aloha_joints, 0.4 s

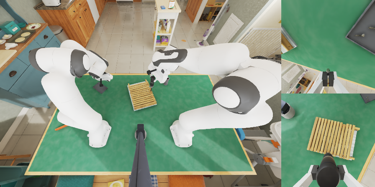R joints 12 -11 14 142 37 57 -117, 424 -109 1020, -23 40 -89, 87 50 -1, 36. L joints 12 18 -14 138 62 34 -67, 543 351 843, 11 -43 -90, 20 89 -40, 2. Head 0 60. Camera -93 0 1656, 50 0 -87, 0 -100 0
[0.215, 0.321, -0.250, 2.402, 1.081, 0.600, -1.167, 0.02, 0.204, -0.186, 0.243, 2.487, 0.638, 0.990, -2.049, 0.45, -0.001, 1.048]

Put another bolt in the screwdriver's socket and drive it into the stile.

[0.193, 0.298, -0.218, 2.384, 1.247, 0.741, -0.877, 0.00, 0.207, -0.186, 0.246, 2.501, 0.646, 0.969, -2.060, 0.33, -0.002, 1.049]
